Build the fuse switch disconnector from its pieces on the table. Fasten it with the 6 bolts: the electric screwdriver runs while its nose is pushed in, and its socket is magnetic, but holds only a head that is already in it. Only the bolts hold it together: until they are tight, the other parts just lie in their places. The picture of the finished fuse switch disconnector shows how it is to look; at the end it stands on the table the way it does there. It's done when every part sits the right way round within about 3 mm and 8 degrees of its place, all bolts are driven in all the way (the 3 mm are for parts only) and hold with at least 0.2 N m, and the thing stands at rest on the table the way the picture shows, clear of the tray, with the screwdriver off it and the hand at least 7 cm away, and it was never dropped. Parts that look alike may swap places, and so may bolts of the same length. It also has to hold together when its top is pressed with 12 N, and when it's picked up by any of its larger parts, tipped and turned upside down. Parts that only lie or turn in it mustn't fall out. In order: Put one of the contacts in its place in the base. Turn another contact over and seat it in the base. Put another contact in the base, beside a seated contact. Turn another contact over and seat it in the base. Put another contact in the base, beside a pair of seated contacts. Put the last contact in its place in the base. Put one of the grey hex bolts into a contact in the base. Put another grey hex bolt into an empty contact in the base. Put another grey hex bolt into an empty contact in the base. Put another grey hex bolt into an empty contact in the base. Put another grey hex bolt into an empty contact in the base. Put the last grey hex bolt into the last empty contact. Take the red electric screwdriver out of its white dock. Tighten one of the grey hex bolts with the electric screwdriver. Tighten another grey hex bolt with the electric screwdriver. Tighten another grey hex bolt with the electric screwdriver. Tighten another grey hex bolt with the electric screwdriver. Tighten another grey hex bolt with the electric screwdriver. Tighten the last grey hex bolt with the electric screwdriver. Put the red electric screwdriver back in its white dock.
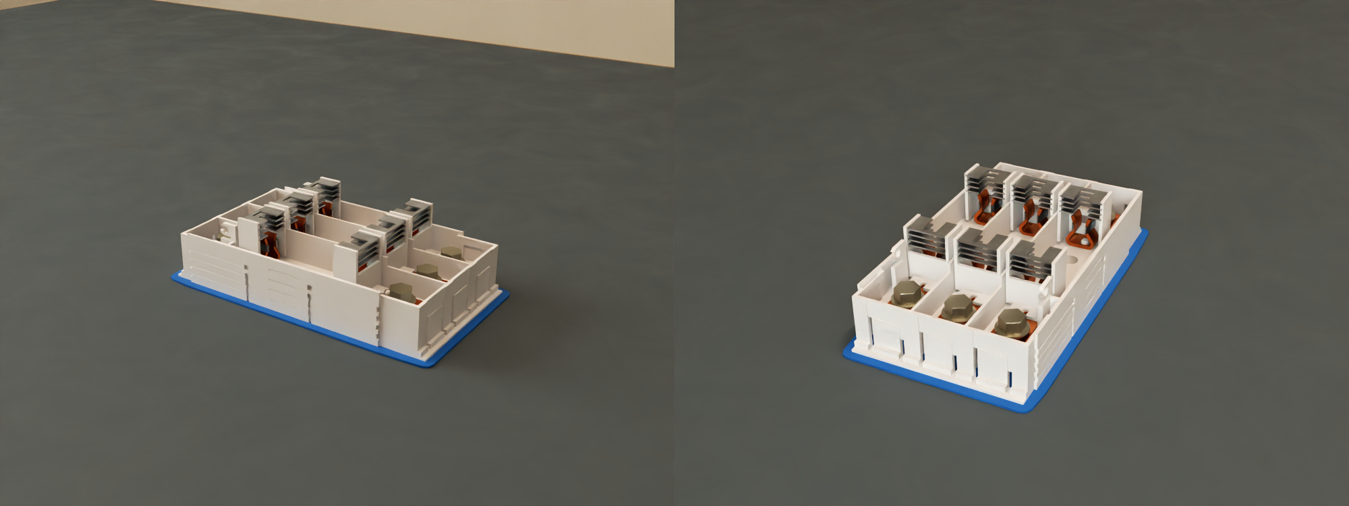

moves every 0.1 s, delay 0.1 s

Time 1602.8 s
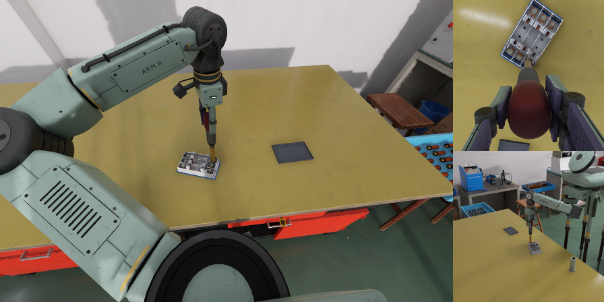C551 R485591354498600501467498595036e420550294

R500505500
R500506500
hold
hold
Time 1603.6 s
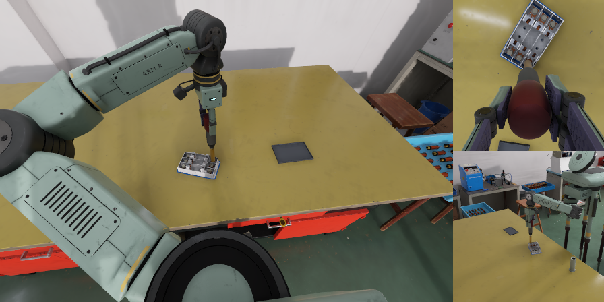C551 R485593354497600501467498594036e420550295

R500504500
hold
hold
R500505500
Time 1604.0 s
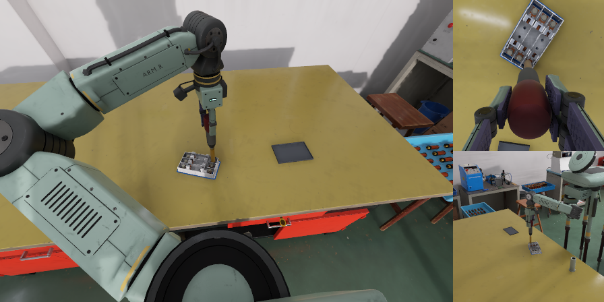C551 R484593354497600501467498594036e420551295

hold
hold
hold
hold
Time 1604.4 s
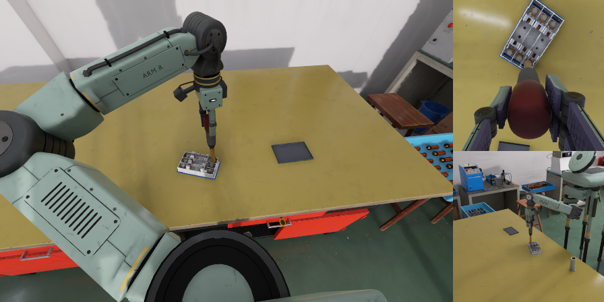C551 R484593354498600501467498594036e420551295

R500504501
hold
R501505500
R501504500
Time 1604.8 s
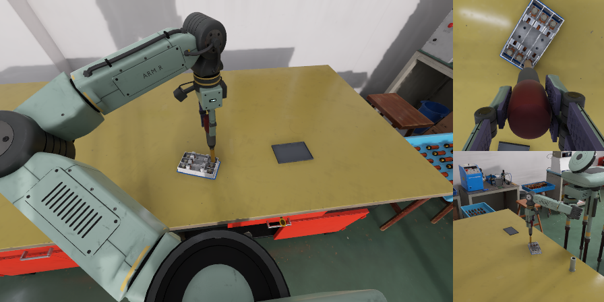C551 R484593354498600501467498594036e420551295

R500504500
R500504501
hold
R501504500
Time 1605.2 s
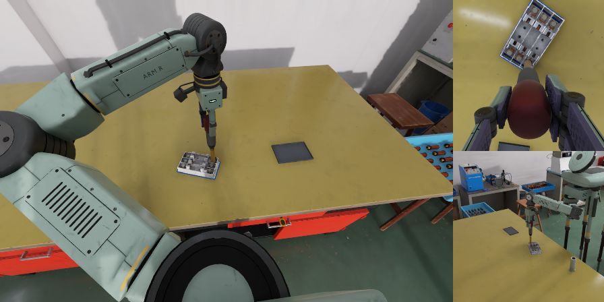C551 R484594354498600501467498594036e420551295

hold
hold
hold
hold
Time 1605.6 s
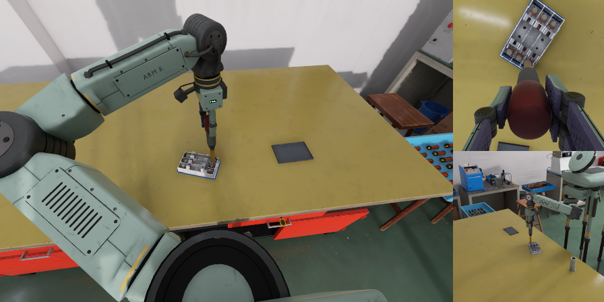C551 R484594354497600501467498594036e420551295

Re506583533
hold
hold
hold
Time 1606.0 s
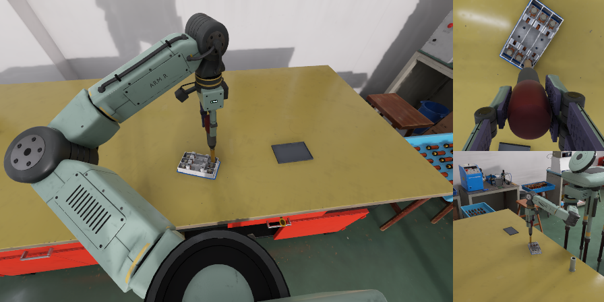C551 R485594354497600501467498594036e422571303

R500500500e499498498
R501494500e498485496
R501486499e498472493
R502478495500498499500e498464489
